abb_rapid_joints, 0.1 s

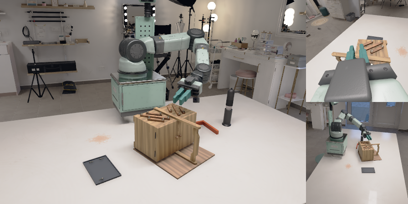R joints -95 81 -70 126 1 26 99, 397 41 234, 52 -80 -30, -82 -56 7, 17. Camera 1160 -374 549, -87 35 -35, 37 93 2
MoveAbsJ [-95.3,81.3,-69.7,125.6,0.8,25.9,98.9], vmax, fine, tool0;
g_MoveTo 17.2;

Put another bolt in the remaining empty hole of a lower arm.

MoveAbsJ [-85.6,71.0,-68.7,128.8,0.1,17.5,92.9], vmax, fine, tool0;
g_MoveTo 12.2;
